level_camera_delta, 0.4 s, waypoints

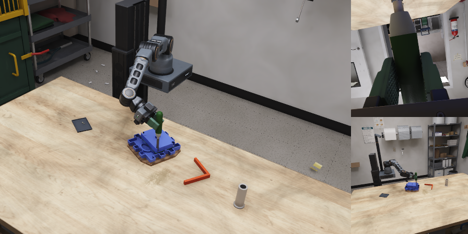R -2 1006 1459, 78 42 -46, 51 0 86, 30. Base. Camera 1964, 4 55 83, 100 -8 0

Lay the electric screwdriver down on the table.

R500497500501498500470 B500500500
